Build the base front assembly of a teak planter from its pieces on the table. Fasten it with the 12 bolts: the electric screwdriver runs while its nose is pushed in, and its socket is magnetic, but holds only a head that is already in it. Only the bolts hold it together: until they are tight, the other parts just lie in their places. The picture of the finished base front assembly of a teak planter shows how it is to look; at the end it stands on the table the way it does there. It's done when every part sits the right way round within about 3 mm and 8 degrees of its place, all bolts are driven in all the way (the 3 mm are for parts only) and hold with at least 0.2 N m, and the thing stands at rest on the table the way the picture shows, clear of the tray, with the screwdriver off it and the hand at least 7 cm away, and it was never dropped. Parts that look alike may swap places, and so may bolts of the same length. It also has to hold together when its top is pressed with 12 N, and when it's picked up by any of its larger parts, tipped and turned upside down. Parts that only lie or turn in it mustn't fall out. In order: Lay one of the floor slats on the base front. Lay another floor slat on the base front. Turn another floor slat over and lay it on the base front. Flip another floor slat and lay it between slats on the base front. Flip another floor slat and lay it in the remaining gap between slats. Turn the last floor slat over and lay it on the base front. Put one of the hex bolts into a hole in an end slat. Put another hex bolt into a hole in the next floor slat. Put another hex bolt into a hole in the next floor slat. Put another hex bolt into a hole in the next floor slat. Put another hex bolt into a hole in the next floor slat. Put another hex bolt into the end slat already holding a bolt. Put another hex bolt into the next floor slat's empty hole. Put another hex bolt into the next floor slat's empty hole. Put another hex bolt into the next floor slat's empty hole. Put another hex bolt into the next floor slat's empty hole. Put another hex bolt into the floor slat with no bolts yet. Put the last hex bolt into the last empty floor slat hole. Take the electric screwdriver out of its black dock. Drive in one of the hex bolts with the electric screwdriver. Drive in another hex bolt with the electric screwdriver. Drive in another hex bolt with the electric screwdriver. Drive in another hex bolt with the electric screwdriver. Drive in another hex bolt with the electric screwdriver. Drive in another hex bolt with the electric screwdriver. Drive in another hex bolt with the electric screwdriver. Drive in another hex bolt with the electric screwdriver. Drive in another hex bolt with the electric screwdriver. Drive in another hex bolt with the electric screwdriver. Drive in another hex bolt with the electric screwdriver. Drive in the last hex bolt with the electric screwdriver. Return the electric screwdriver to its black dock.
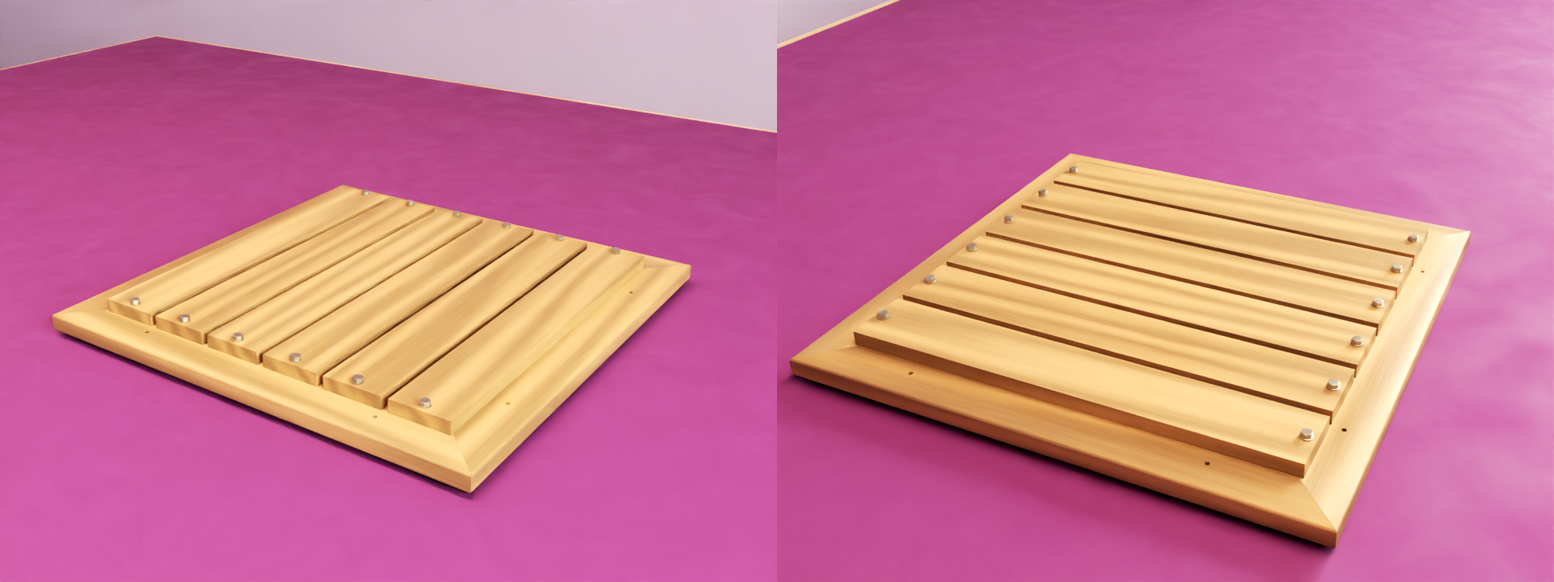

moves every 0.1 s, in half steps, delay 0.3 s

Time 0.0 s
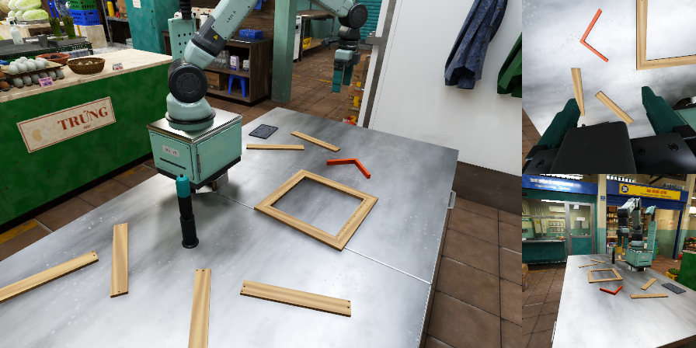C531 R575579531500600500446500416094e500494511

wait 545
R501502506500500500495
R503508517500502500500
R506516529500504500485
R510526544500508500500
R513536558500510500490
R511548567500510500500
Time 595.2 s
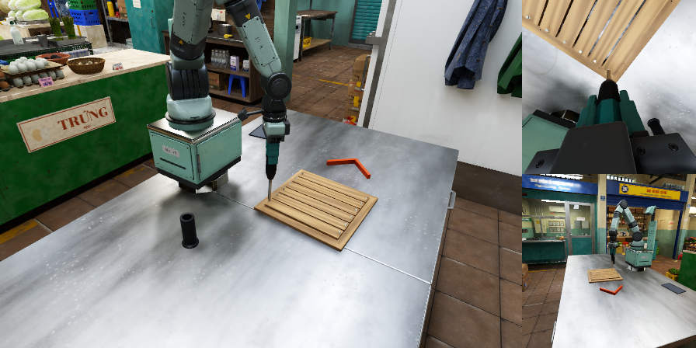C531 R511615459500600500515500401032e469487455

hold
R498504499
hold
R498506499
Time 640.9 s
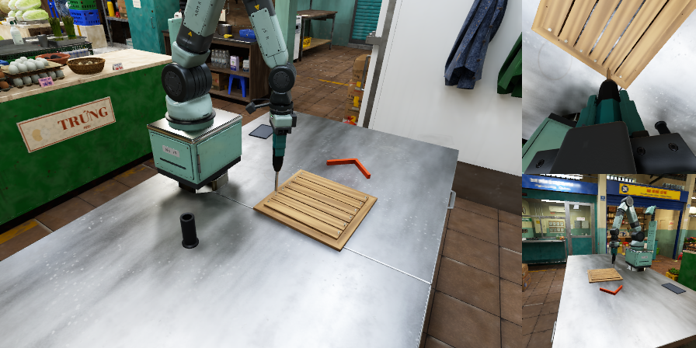C531 R517612468500600500515500401032e479482476

hold
hold
hold
hold
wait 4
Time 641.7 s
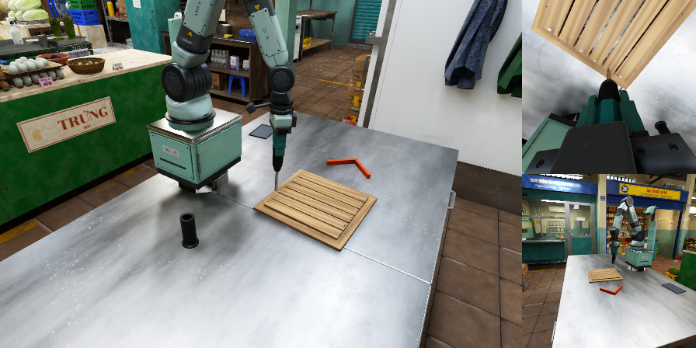C531 R517612468500600500515500401032e478482476

hold
hold
hold
hold
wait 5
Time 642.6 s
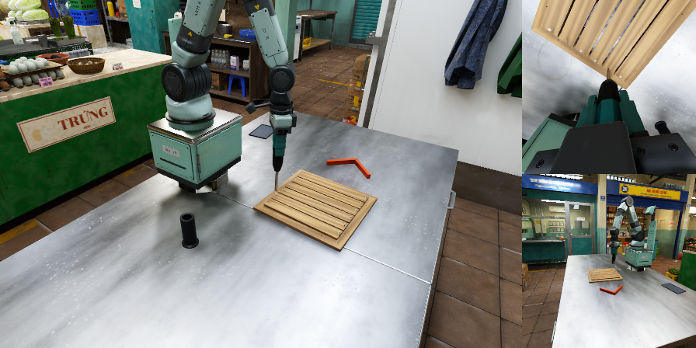C531 R517612468500600500515500401032e478482476

hold
hold
hold
hold
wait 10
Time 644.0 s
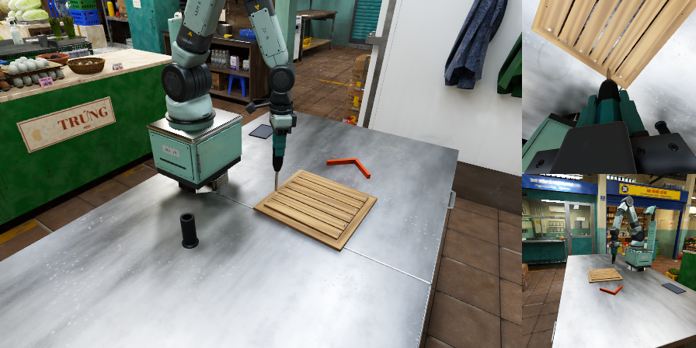C531 R517612468500600500515500401032e478482476

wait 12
R502500501
R502502501
hold
R500500500
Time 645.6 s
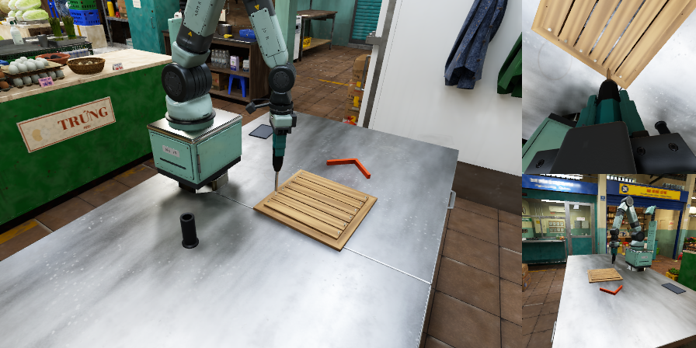C531 R517612468500600500515500401032e478482476

R500502500
R500502500
R500502500
hold
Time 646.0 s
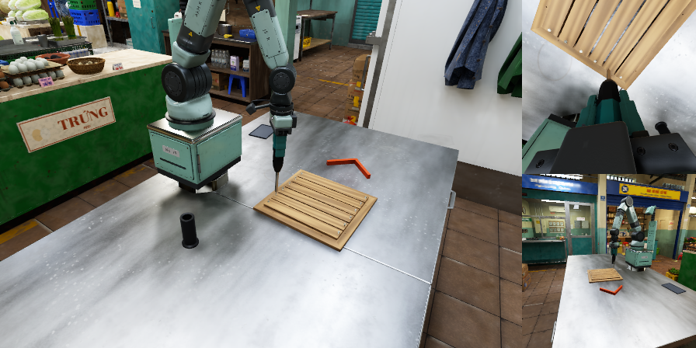C531 R517613468500600500515500401032e479483476

R500500500
R500502500
hold
R499502502
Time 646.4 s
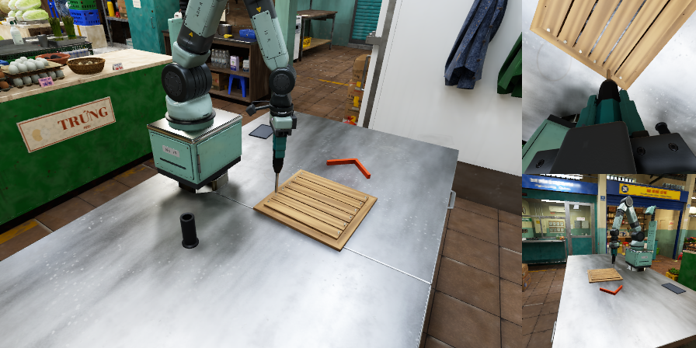C531 R517614468500600500515500401032e480483476

hold
R500502500
hold
R500502500
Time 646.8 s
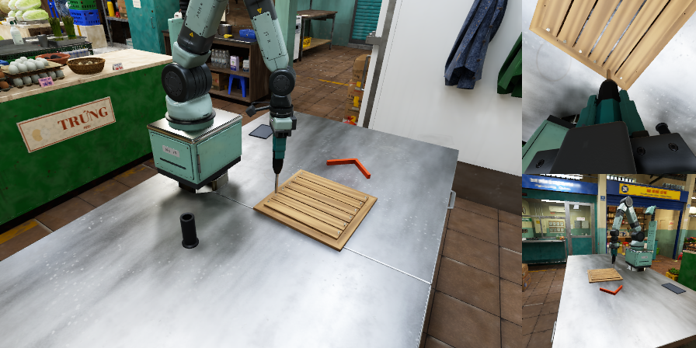C531 R517615468500600500515500401032e481483475

hold
R500502500
hold
R500500500
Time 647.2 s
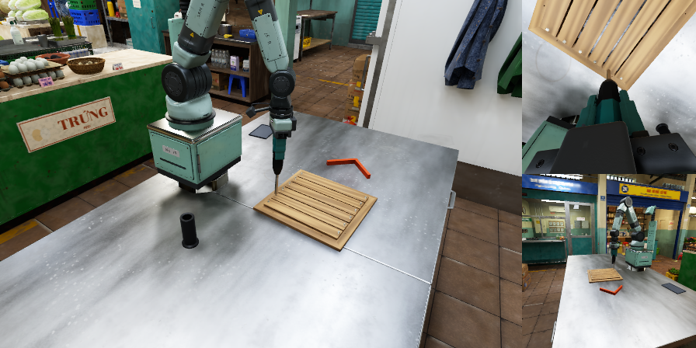C531 R517615468500600500515500401032e481484475

hold
hold
hold
hold
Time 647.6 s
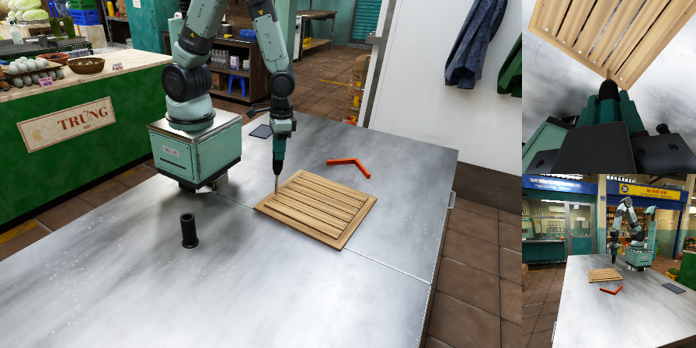C531 R517616468500600500515500401032e482484475

hold
hold
hold
hold
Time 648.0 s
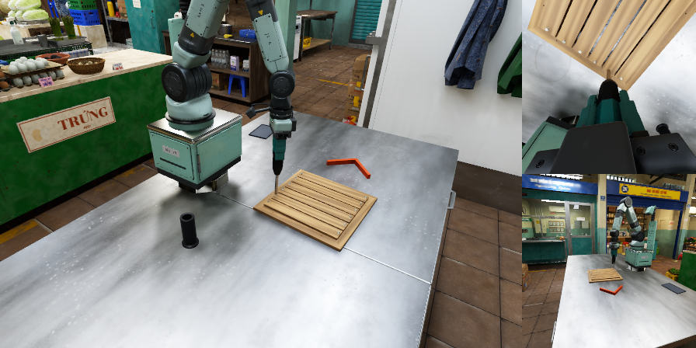C531 R517616468500600500515500401032e482484475

hold
hold
hold
hold
hold
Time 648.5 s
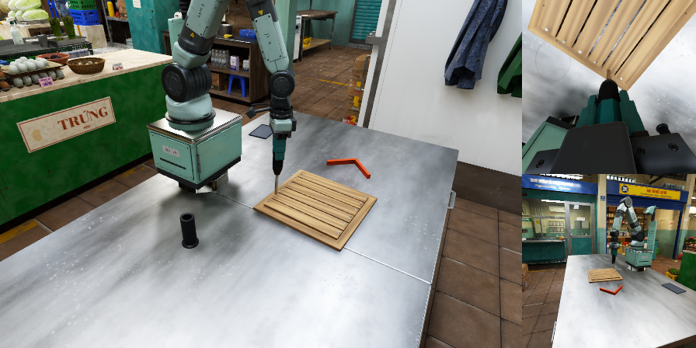C531 R517616468500600500515500401032e482484475

hold
hold
hold
hold
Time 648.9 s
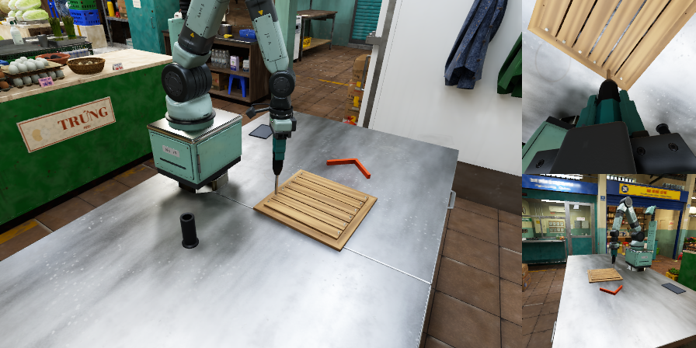C531 R517616468500600500515500401032e482484475

hold
hold
hold
hold
hold
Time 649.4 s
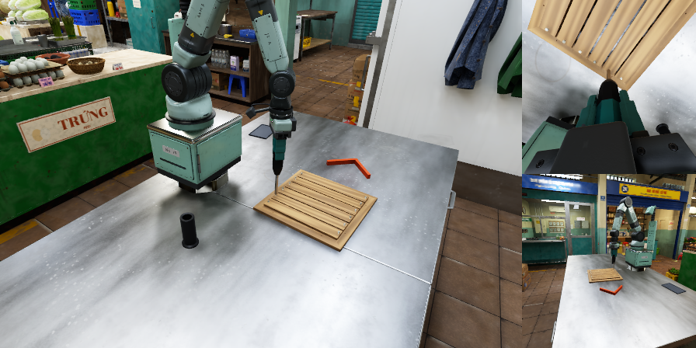C531 R517616468500600500515500401032e482484475

hold
hold
hold
hold
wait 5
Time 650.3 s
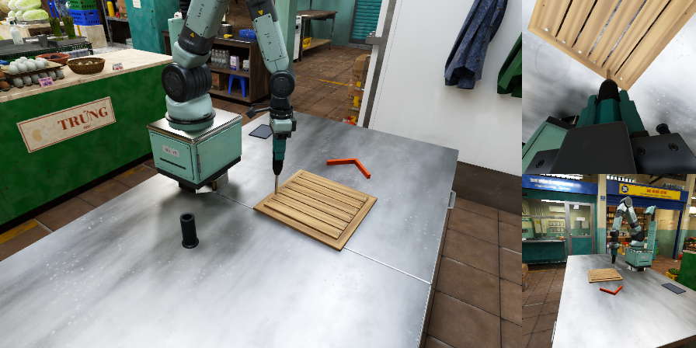C531 R517616468500600500515500401032e482484475

hold
hold
hold
hold
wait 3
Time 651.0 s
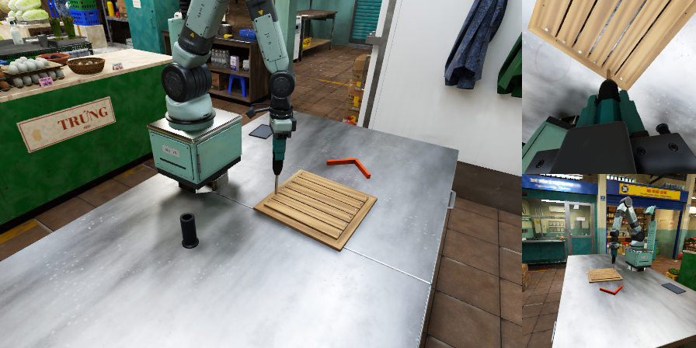C531 R517616468500600500515500401032e482484475

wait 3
R500502500
R500504500
R500506500
R499506502
R497506500
hold
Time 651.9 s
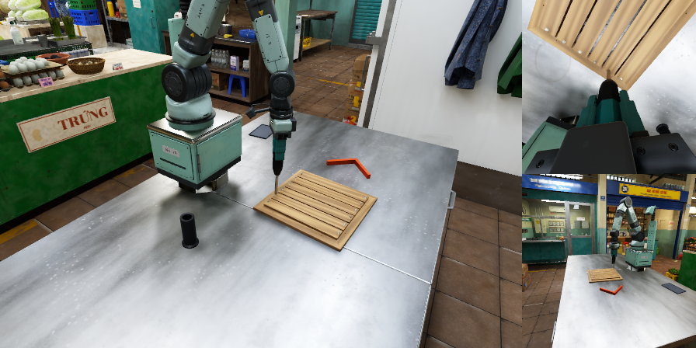C531 R517616468500600500515500401032e482484475

R500506500
hold
R499508502
hold
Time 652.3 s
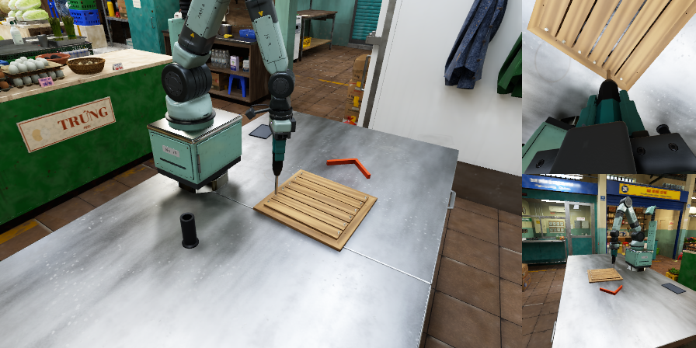C531 R517616468501600500515500401032e482484475

hold
hold
R500508500
hold
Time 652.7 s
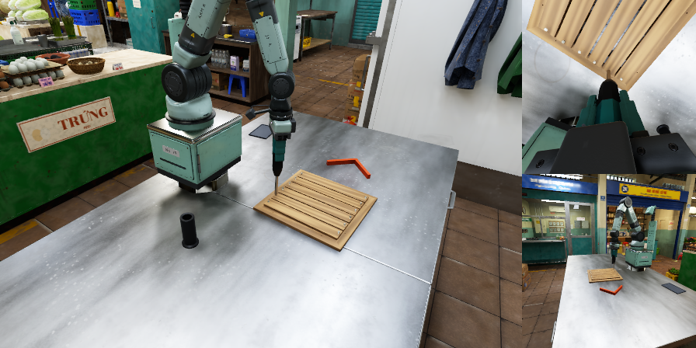C531 R517617468501600500515500401032e483484475

hold
hold
hold
R499508502
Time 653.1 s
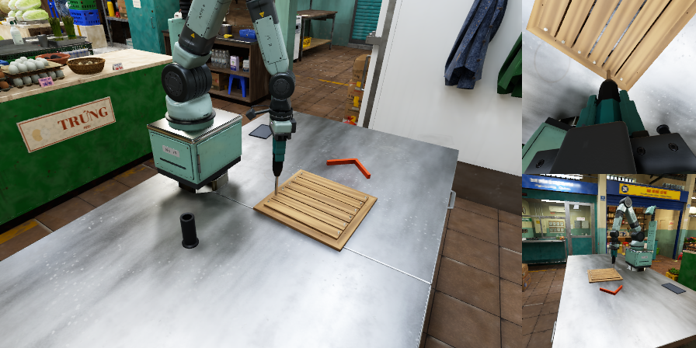C531 R517617468500600500515500401032e483485475

hold
hold
hold
hold
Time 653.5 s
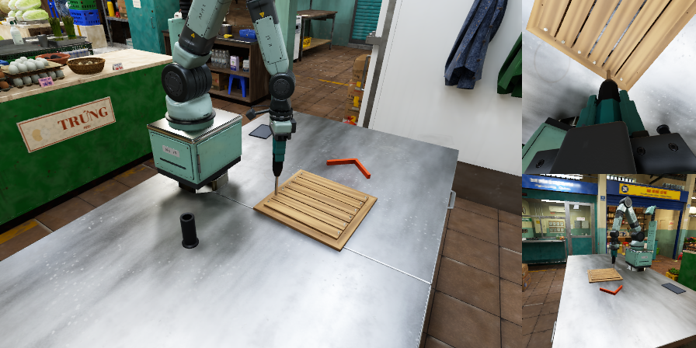C531 R517617468500600500515500401032e483485475

hold
hold
R499508502
hold
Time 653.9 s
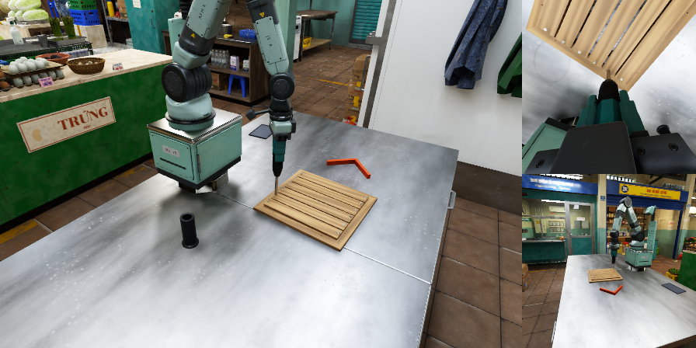C531 R517617468500600500515500401032e483485475

hold
hold
hold
R500508500
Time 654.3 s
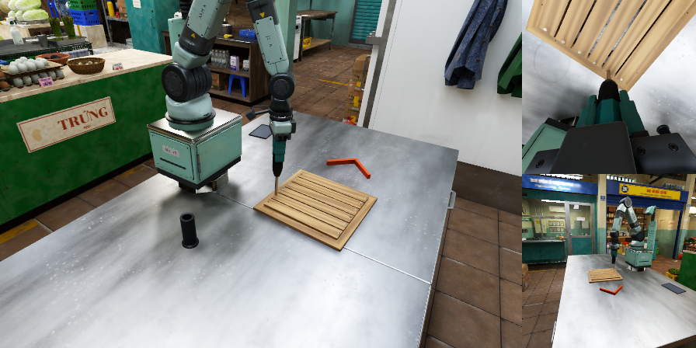C531 R517617468500600500515500401032e483485475

hold
hold
R499508502
hold
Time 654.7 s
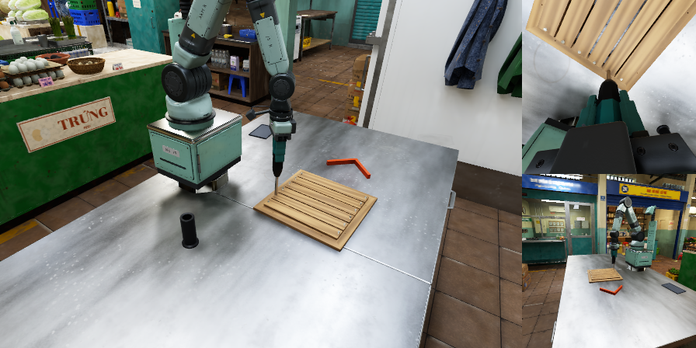C531 R517617468500600500515500401032e484485475

hold
hold
hold
hold
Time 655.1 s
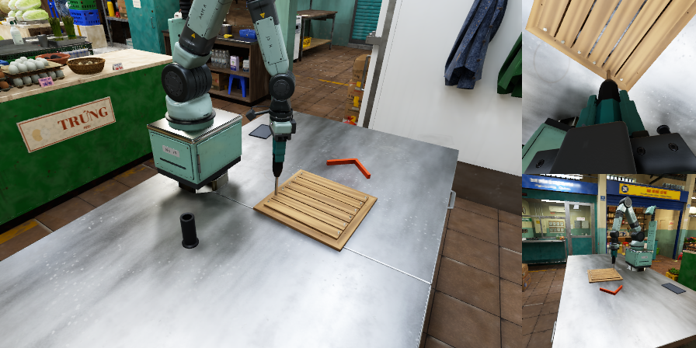C531 R517618468500600500515500401032e484485475

hold
R497508500
hold
hold
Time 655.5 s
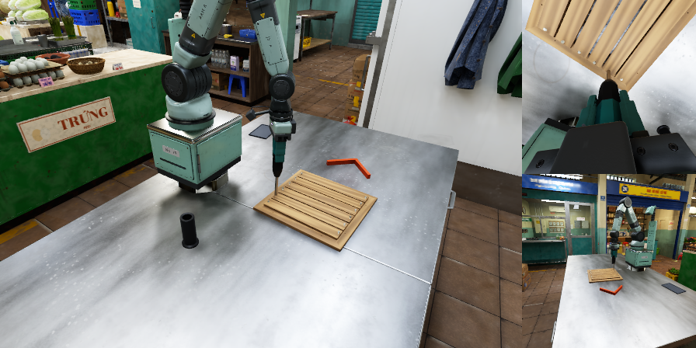C531 R517618468500600500515500401032e484485475

hold
hold
hold
R499508502
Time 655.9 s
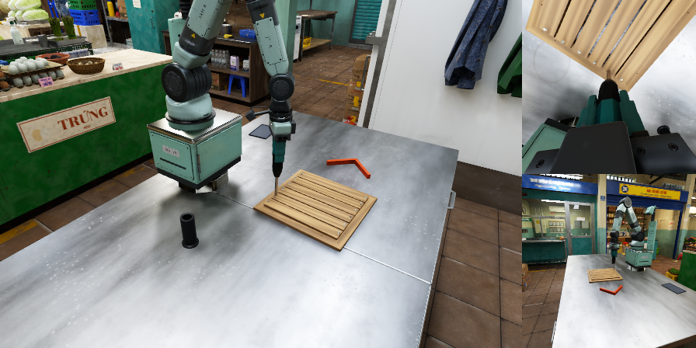C531 R517618468501600500515500401032e484485474

hold
hold
hold
hold
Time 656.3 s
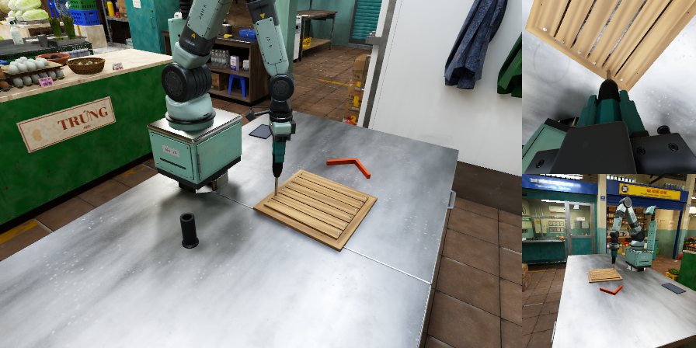C531 R517618468501600500515500401032e484485474

hold
R500508500
hold
hold
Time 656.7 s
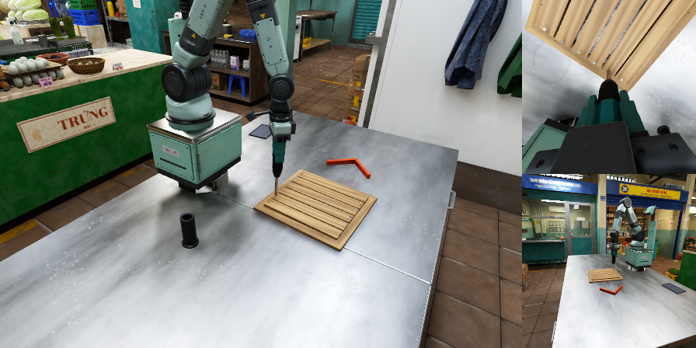C531 R517618468501600500515500401032e484485474

hold
hold
hold
hold
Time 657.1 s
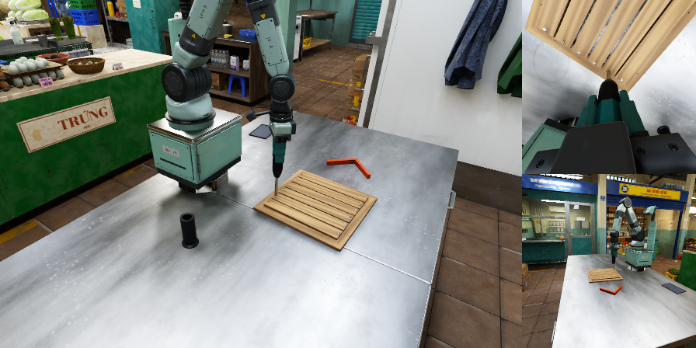C531 R517618468500600500515500401032e484485474

hold
hold
hold
R499506502500502500500
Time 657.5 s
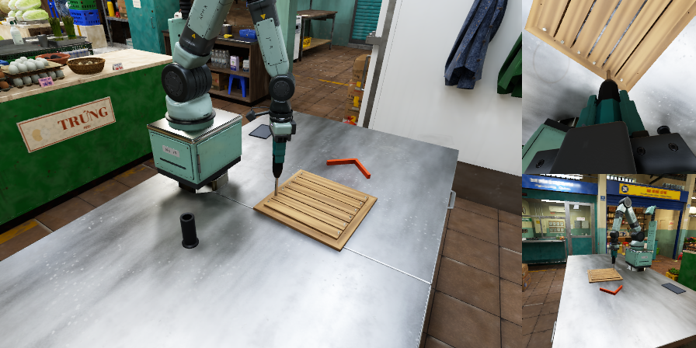C531 R517618468500600500515500401032e484485474

hold
hold
hold
hold
